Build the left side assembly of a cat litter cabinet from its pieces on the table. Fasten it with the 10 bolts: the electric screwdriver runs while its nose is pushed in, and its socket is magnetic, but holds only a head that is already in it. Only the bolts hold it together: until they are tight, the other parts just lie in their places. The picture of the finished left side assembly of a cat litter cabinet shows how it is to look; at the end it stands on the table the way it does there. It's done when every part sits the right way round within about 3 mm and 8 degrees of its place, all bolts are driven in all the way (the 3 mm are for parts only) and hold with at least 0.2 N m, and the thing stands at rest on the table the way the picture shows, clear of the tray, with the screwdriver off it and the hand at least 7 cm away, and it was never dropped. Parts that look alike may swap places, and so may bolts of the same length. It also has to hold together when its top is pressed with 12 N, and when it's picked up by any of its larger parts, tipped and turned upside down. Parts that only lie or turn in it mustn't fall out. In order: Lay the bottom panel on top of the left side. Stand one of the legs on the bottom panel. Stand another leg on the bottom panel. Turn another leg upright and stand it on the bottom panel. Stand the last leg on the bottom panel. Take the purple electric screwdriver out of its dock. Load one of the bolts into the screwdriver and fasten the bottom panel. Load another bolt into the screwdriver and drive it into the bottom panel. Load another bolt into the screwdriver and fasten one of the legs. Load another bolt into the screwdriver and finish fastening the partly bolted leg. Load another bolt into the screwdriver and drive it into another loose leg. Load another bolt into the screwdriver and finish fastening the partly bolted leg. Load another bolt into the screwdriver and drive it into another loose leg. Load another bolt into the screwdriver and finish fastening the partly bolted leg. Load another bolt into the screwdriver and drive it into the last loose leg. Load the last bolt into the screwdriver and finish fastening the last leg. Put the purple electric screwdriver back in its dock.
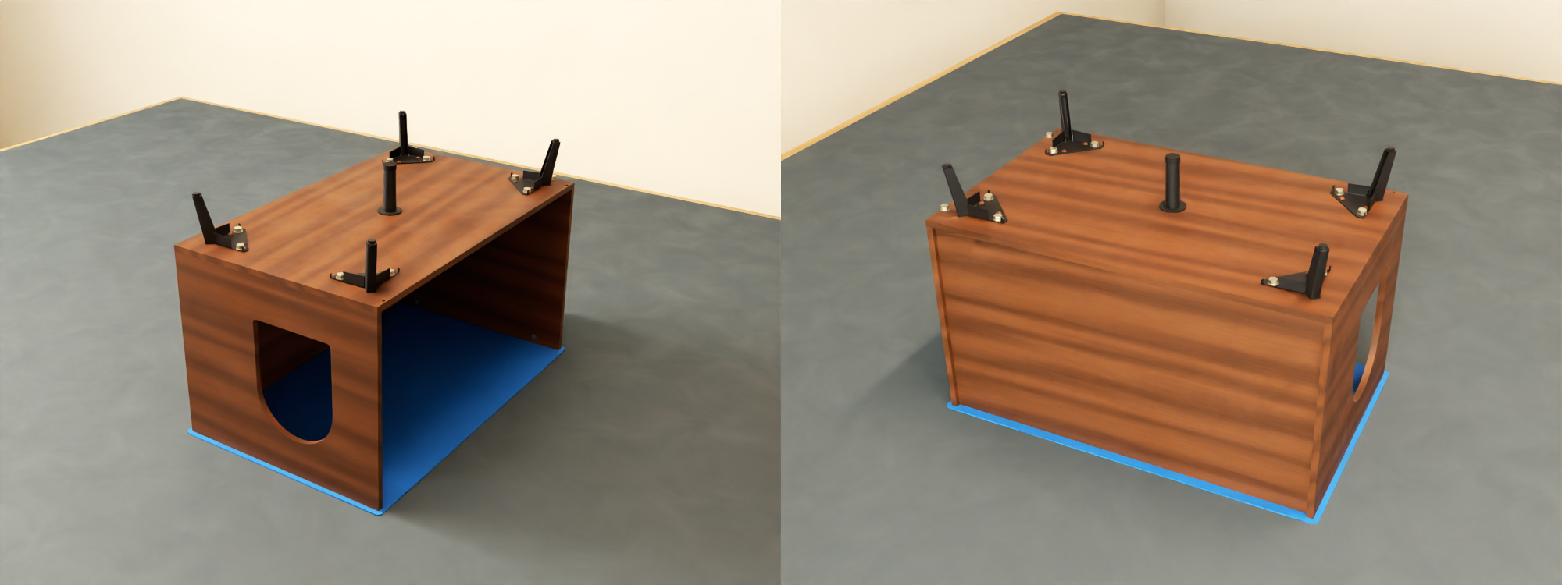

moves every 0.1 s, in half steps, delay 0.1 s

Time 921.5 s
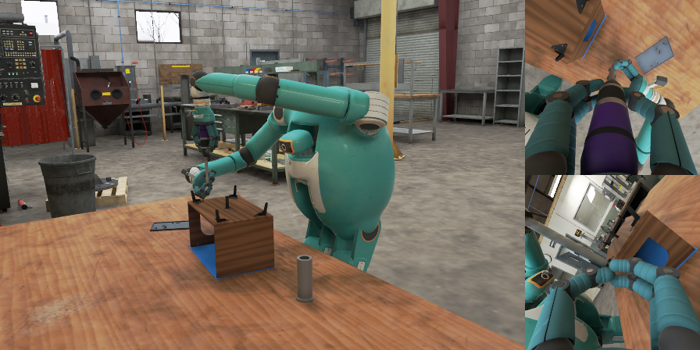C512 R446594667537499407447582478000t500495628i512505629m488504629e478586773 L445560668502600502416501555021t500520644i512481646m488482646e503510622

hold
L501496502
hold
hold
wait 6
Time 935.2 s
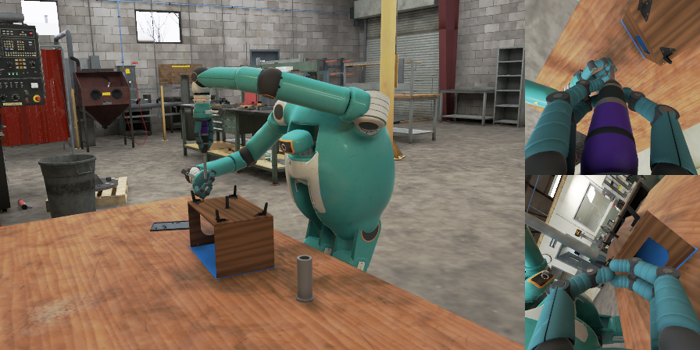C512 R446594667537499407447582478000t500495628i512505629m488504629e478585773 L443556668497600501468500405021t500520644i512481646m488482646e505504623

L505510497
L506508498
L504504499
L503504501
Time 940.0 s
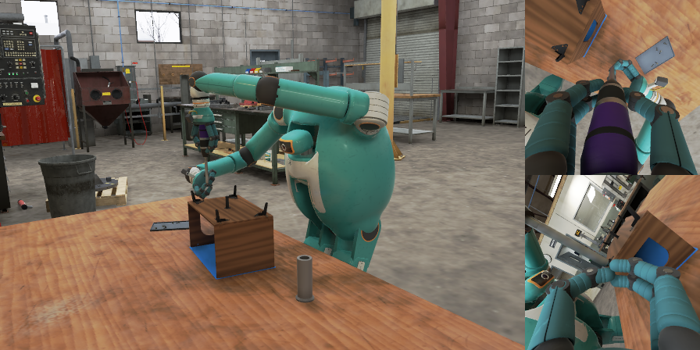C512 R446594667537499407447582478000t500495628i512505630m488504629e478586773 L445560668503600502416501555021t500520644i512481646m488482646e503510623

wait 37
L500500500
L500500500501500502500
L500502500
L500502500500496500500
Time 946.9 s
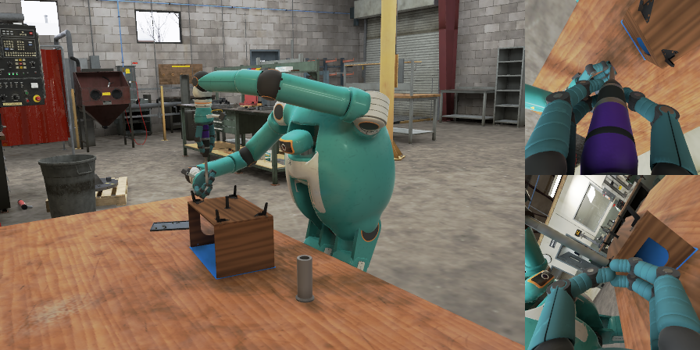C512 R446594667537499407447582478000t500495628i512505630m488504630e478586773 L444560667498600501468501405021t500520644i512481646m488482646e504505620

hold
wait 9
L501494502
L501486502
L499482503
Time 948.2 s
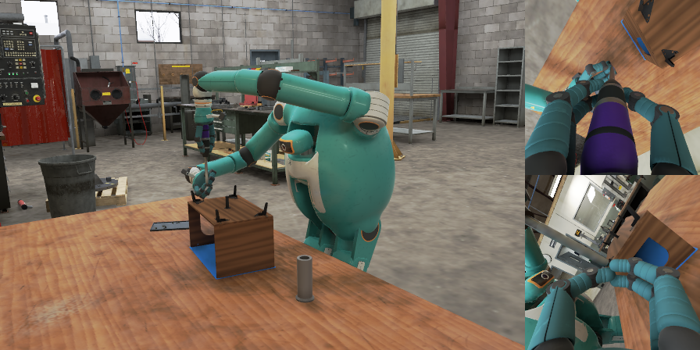C512 R446594667537499407447582478000t500495628i512505630m488504630e478586773 L444560667498600502468501405021t500520644i512481646m488482646e505505620

L493482504500498500500
L492486503
hold
L500498500499500503500
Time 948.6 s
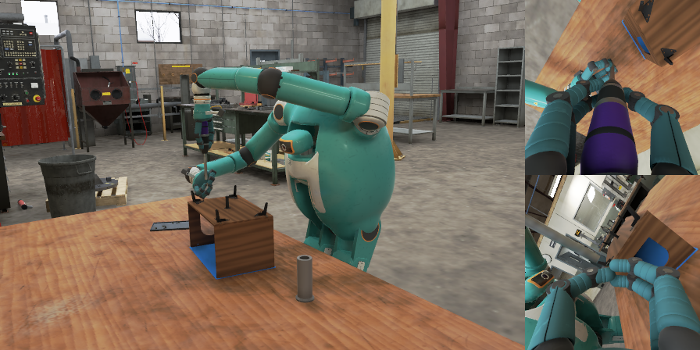C512 R446594667537499407447582478000t500495628i512505630m488504630e478585773 L443557668498600502469501405021t500520644i512481646m488482646e505504623

hold
L500498500500500500500
hold
L500498500
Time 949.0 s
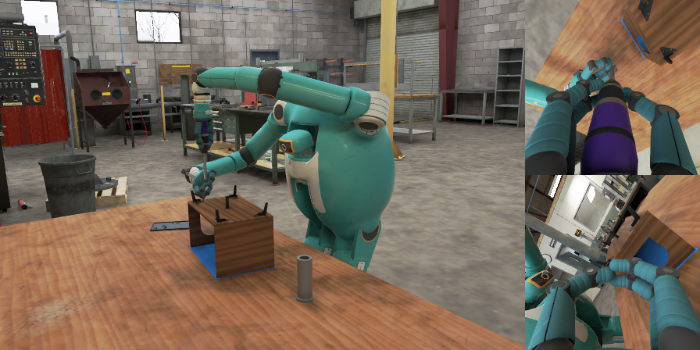C512 R447594667537499407447582478000t500495628i512505630m488504630e478586773 L443557668497600501469500405021t500520644i512481646m488482646e505504623

hold
hold
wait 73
R496500512
R489502526503500498500
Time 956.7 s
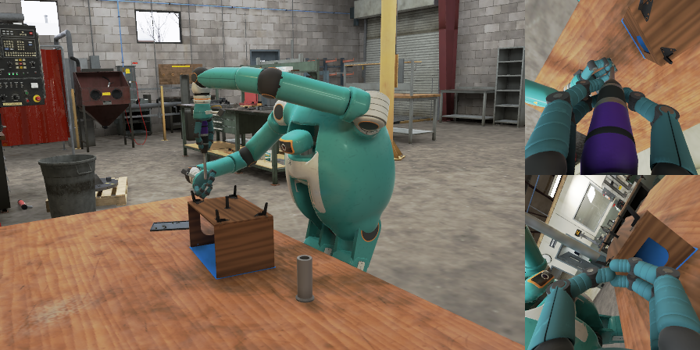C512 R446594667537499407447582478000t500495628i512505630m488504630e478585773 L443557668497600501469500405021t500520644i512481646m488482646e505504623

R480506542511500491500e493470522
R473508546521500481500 Le499506498
R471512536534504468500
R473516520547506455500
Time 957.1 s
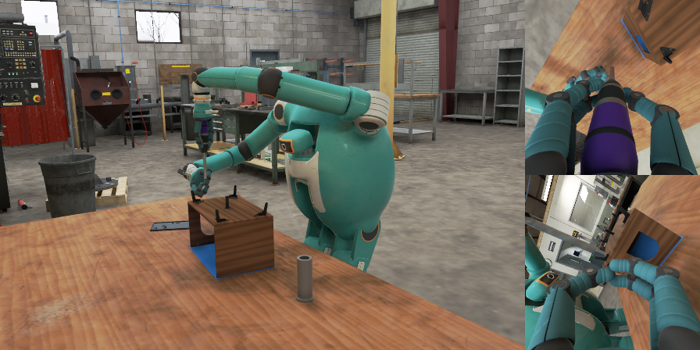C512 R442596676537506407456589488000t500495628i512505630m488504630e477580777 L443557668497600502469501405021t500520644i512481646m488482646e505504623

R472512511554510451500
R474516507556514450500
R476518506555518452500
R476516506555522452500
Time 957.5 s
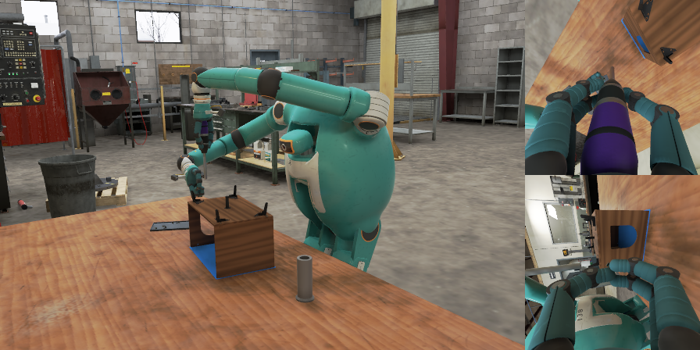C512 R436600678536529411491596527000t500495628i512505630m488504630e469567780 L443557668497600501469500405021t500520644i512481646m488482646e505505623

R476514506553528453500
R474514507554532455500
R475516509554534458500
R474516507552538459500
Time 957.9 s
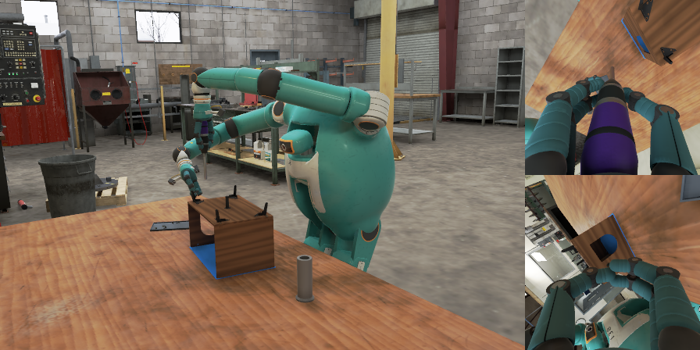C512 R430604680532551420530574560000t500495628i512505630m488504630e462554779 L443557668497600501469500405021t500520644i512481646m488482646e504505623

R476516506550542460500
R476516506550546463500
R476516506549548466500
R476516506549550468500
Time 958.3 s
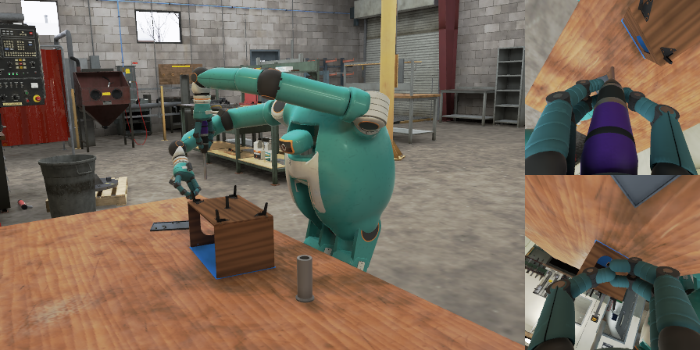C512 R425608682526570434567536565000t500495628i512505630m488504630e457544775 L443557668497600501469500405021t500520644i512481646m488482646e505505623

R476518506546554472500
R476518506546556475500
R474518505545560478500
R474518505543562482500
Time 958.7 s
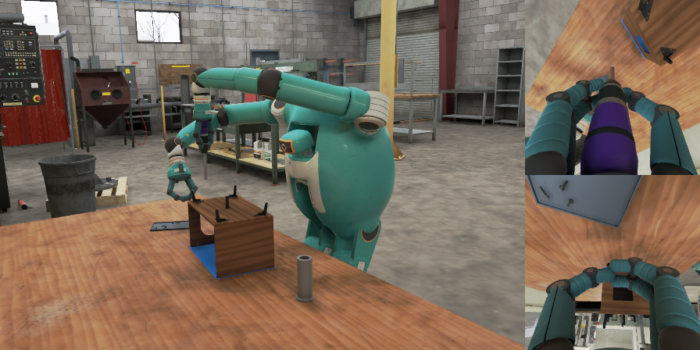C512 R419612684519586452592502539000t500495628i512505630m488504630e452539769 L443557668497600501469500405021t500520644i512481646m488482646e505505623

R476518504541562486500
R476518504540564488500
R474520505539566494500
R476524504537564498500
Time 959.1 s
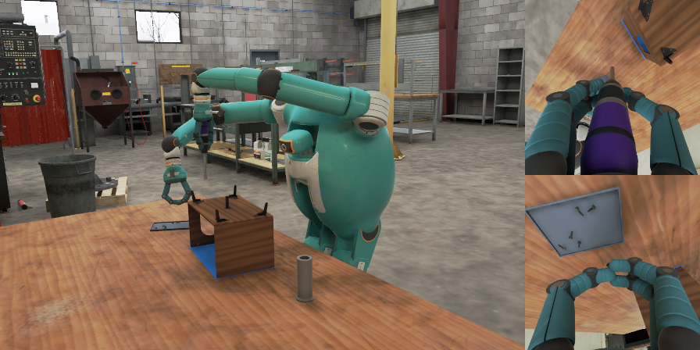C512 R414616685510596473599487491000t500495628i512504630m488504630e447537761 L443557668497600501469500405021t500520644i512481646m488482646e505505623

R481536503528552499500
R487552502517536501500e489516464
R494562502508518502500
R498562501503506501500
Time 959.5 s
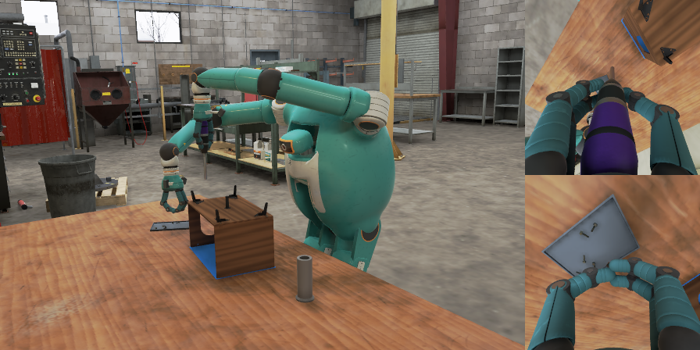C512 R410626686504599488590491458000t500495628i512504630m488504630e444539753 L443557668497600501469500405021t500520644i512481646m488482646e505505623

R502554503
R501538502
R502524499
R502520499
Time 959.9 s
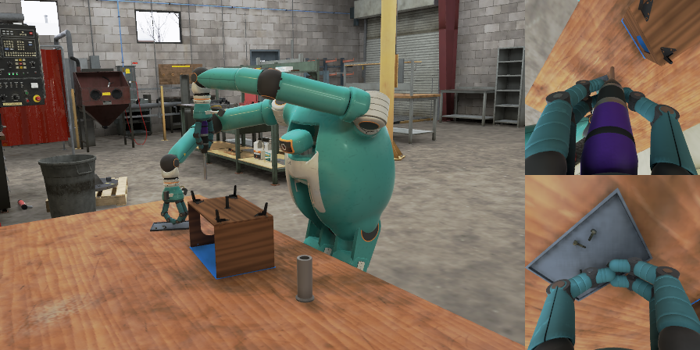C512 R410636687505599488590491457000t500495628i512504630m488504630e444545750 L443557668497600501469500405021t500520644i512481646m488482646e505505623

R501512502t500499500i500501500m500502500
Rt500493501i500506501m500507501
R502500499t500489502i500510501m500511501
Rt500490501i500510501m500510501
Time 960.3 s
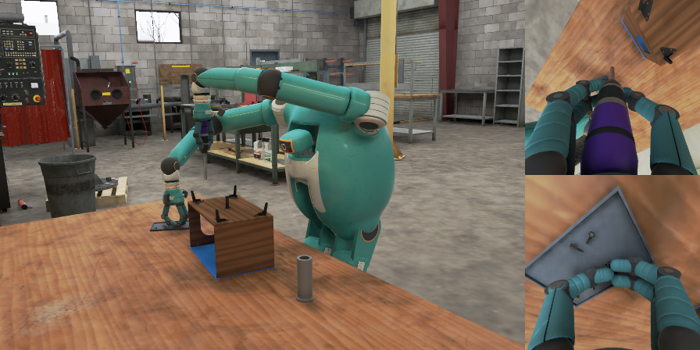C512 R410638687504599488590491457000t500491629i512507630m488507630e444546749 L443557668497600501469500405021t500520644i512481646m488482646e505505623

hold
hold
hold
Lt500470484
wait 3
R500498500
R500488500
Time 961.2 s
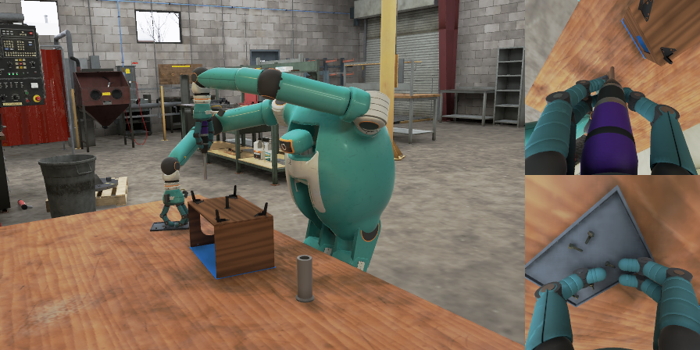C512 R410638686504599488590491457015t500483629i512516631m488516631e444546749 L443557668497600501469500405021t500519644i512480646m488482646e505505623

R500474500t500501500i500499500m500499500
R498452501
R500434500t500503500i500497500m500497500
R499424498t500502499i500499499m500499499
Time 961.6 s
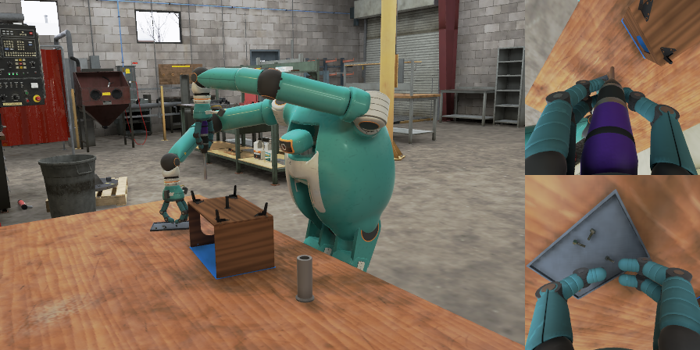C512 R410632687504599488590491457014t500484629i512515631m488515631e444543751 L443557668497600501469501405021t500519644i512480646m488482646e505505623

R500428500t500504498i500497498m500497498
R500444500t500505498i500496498m500496498
R501464502
R500480500t500503499
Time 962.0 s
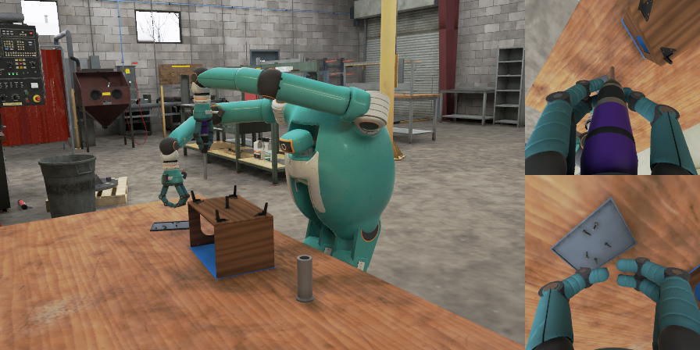C512 R410618686504599488590491457007t500488628i512512629m488512629e444536754 L443557668497600501469500405021t500519644i512480646m488482646e505505623

Rt500502499i500498499m500498499
Rt500497503i500501502m500501502
Rt500497503
Rt500497502
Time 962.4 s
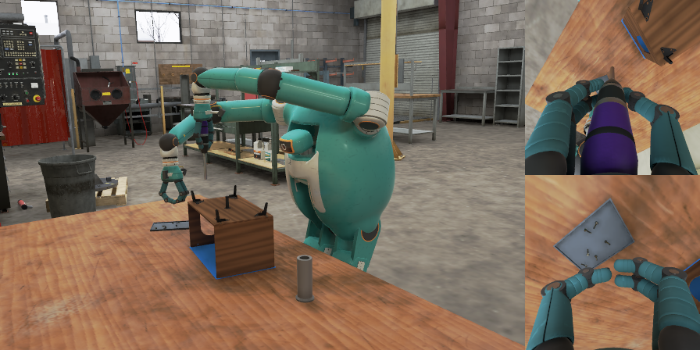C512 R410615686504599488590491457004t500489628i512510630m488510630e444534754 L443557668497600501469501405021t500519644i512480646m488482646e505505623

hold
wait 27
R500504500501502502500
R500516500502504503500
R503530501502506503500
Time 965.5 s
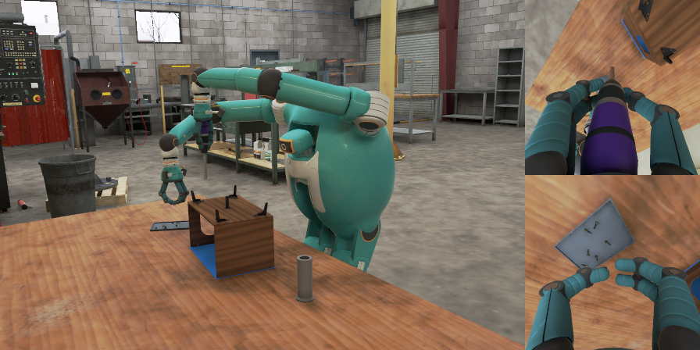C512 R410616686503599489589492456007t500487630i512511631m488511631e444535754 L443557668497600501469500405021t500519644i512480646m488482646e505505623

R503544501502506503500
R503552501502504503500
R501554502
R499552503
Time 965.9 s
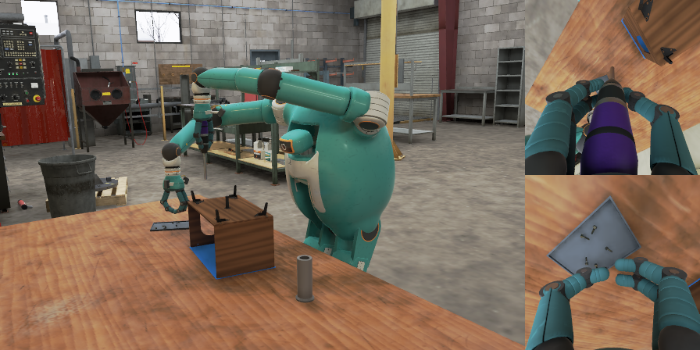C512 R410626687501600490588495453007t500487630i512511631m488511631e444539753 L443557668497600501469500405021t500519644i512480646m488482646e505505623

R498542501
R500528500
R500512500
hold
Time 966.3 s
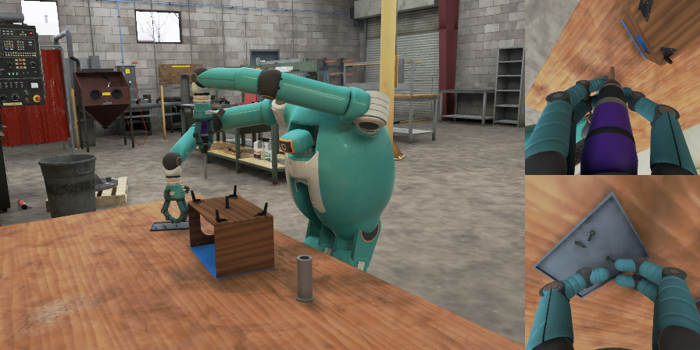C512 R410634687501600490588495453007t500487630i512511631m488511631e444544751 L443557668497600501469500405021t500519644i512480646m488482646e505505623

hold
hold
hold
R500500500
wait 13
R500504500
R499512498500502500500
R501518497
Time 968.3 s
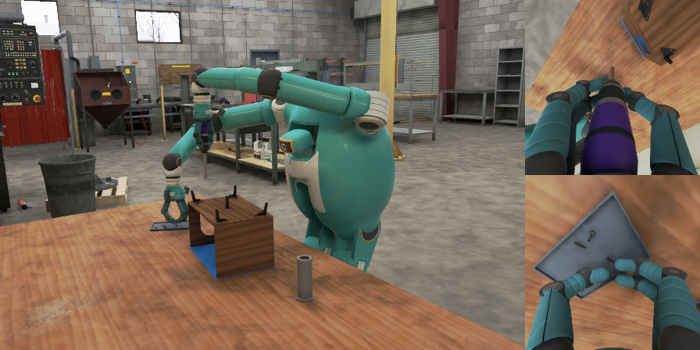C512 R410634687501600490588495452007t500487630i512511631m488511631e444544751 L443557668497600501469500405021t500519644i512480646m488482646e505505623

R501518497
R499514498
R500512500
R500512500
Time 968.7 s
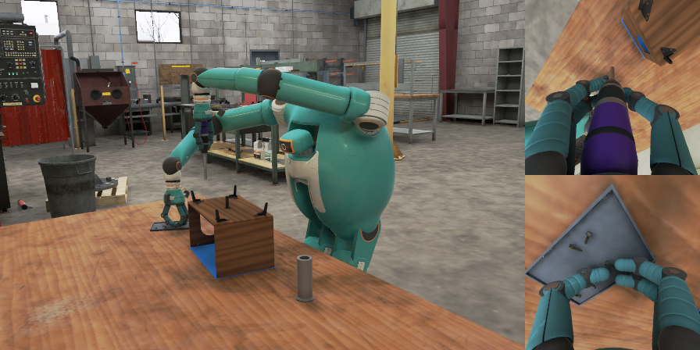C512 R410638686501600490587495452007t500487630i512511631m488511631e444546749 L443557668497600501469500405021t500519644i512480646m488482646e505505623

hold
hold
Ri500501501
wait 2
Rt500499501
Rt500499502
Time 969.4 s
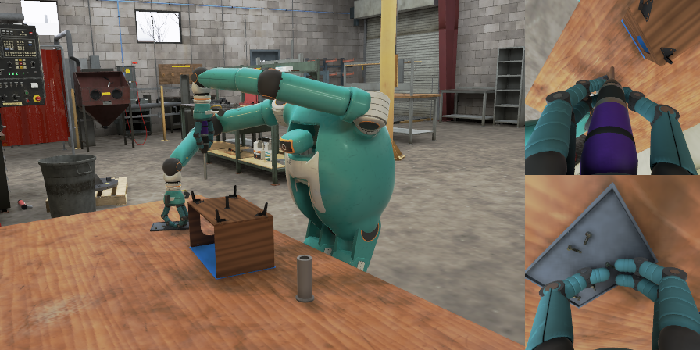C512 R410639686501600490587495452006t500488629i512511630m488511631e444547749 L443557668497600501469501405021t500519644i512480646m488482646e505505623

Ri500502502
Rt500500501i500501501m500499500
Rt500502500i500499500m500498499
Rt500504498i500497499m500496498
Rt500504498i500496499m500496498
Rt500503498
Rt500502499i500498500m500497499
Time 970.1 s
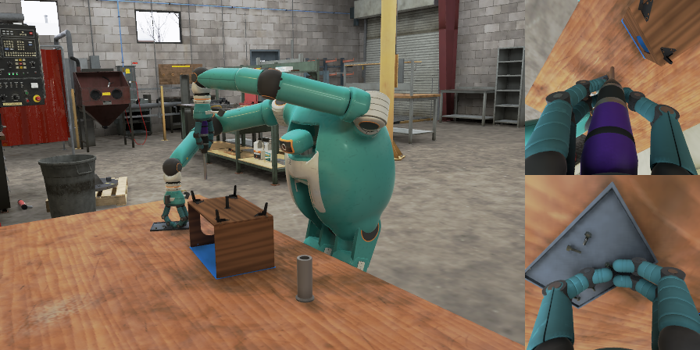C512 R410639686501600490587495452000t500492627i512508629m488507629e444547749 L443557668497600501469501405021t500519644i512480646m488482646e505505623

Rt500502500i500498500
hold
R502500499t500502500i500498500m500498500
hold
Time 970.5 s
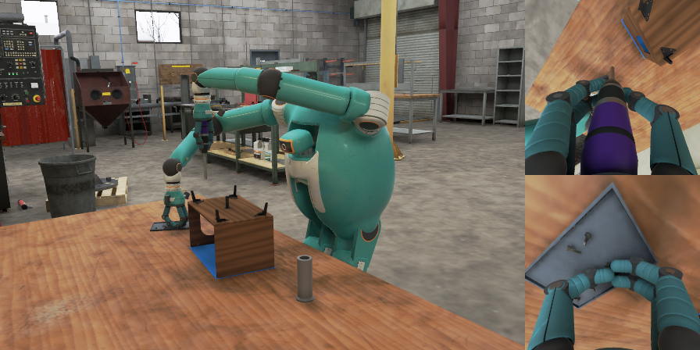C512 R410639686501600490587495452000t500494627i512506628m488505628e444547749 L443557668497600501469500405021t500519644i512480646m488482646e505505623

R500498500t500502500
R500496500t500500501i500500501
R500492500
R500486500m500499500
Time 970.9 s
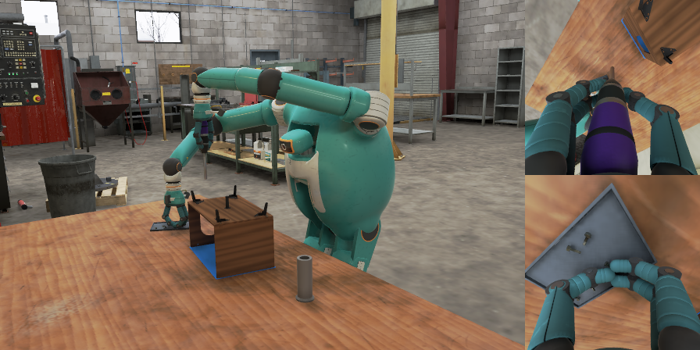C512 R410638686501600490587495452000t500494628i512506629m488505629e444547749 L443557668497600501469500405021t500519644i512480646m488482646e505505623

R500482500t500501500i500499500e497484502
R501482502t500502499i500498500m500498500
R501484502
hold
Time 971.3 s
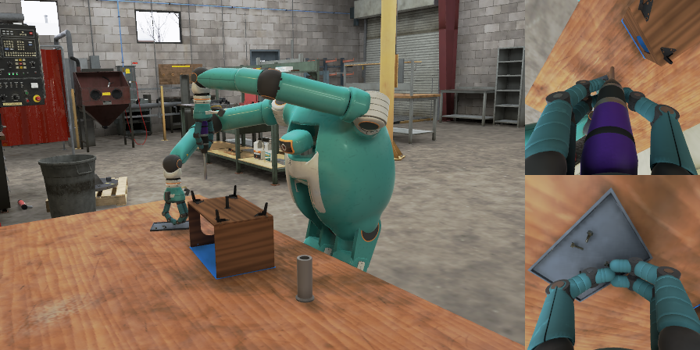C512 R410635687501600490587495452000t500494628i512505629m488504630e444544750 L443557668497600501469501405021t500519644i512480646m488482646e504505623

Rt500501500
hold
hold
hold
